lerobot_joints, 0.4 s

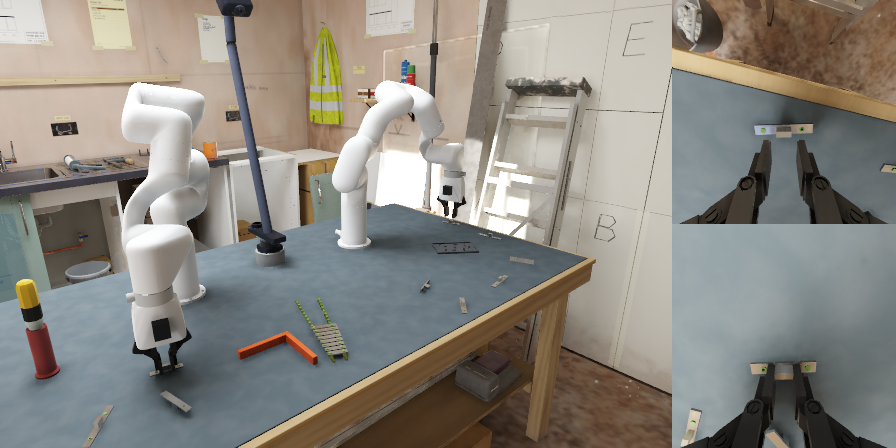R joints 34 12 -57 148 23 28 -32, 398 -492 30, 0 1 -100, 18 98 1, 17. L joints -31 24 -49 128 28 40 5, 145 789 56, 0 0 -100, 97 24 0, 27. Camera 1304 -710 613, -75 58 -31, 61 79 -2
{"right_j1.pos": 33.9, "right_j2.pos": 12.0, "right_j3.pos": -56.6, "right_j4.pos": 147.7, "right_j5.pos": 22.5, "right_j6.pos": 27.6, "right_j7.pos": -31.7, "right_grip.pos": 20, "left_j1.pos": -31.1, "left_j2.pos": 23.6, "left_j3.pos": -48.6, "left_j4.pos": 127.7, "left_j5.pos": 27.9, "left_j6.pos": 39.7, "left_j7.pos": 4.5, "left_grip.pos": 30}

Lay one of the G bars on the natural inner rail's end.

{"right_j1.pos": 40.7, "right_j2.pos": 5.3, "right_j3.pos": -64.9, "right_j4.pos": 148.2, "right_j5.pos": 9.4, "right_j6.pos": 30.0, "right_j7.pos": -22.6, "right_grip.pos": 10, "left_j1.pos": -31.1, "left_j2.pos": 23.6, "left_j3.pos": -48.6, "left_j4.pos": 127.7, "left_j5.pos": 27.9, "left_j6.pos": 39.7, "left_j7.pos": 4.6, "left_grip.pos": 30}
